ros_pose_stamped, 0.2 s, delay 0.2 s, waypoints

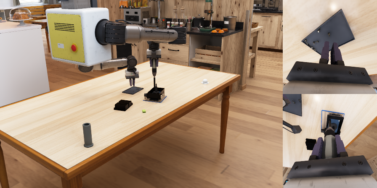R 547 -95 231, 1 0 -100, 56 -83 1, 30. L 547 107 57, 3 4 -100, -75 66 1, 9. Base. Camera -1042 -1236 733, 74 58 -34, 61 -79 -3
right_pose: {position: {x: 0.5474, y: -0.0945, z: 0.2311}, orientation: {x: 0.956, y: 0.294, z: 0.002, w: 0.003}}
right_gripper: {position: 0.0305}
left_pose: {position: {x: 0.5465, y: 0.1069, z: 0.0574}, orientation: {x: -0.413, y: 0.910, z: 0.015, w: 0.021}}
left_gripper: {position: 0.0091}
base: {forward: 0.0000, left: 0.0000, turn_left: 0.000}

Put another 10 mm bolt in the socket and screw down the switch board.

right_pose: {position: {x: 0.5473, y: -0.0947, z: 0.2321}, orientation: {x: 0.954, y: 0.300, z: 0.005, w: 0.003}}
right_gripper: {position: 0.0000}
left_pose: {position: {x: 0.5473, y: 0.1075, z: 0.0554}, orientation: {x: -0.523, y: 0.852, z: 0.016, w: 0.021}}
left_gripper: {position: 0.0095}
base: {forward: 0.0000, left: 0.0001, turn_left: -0.001}
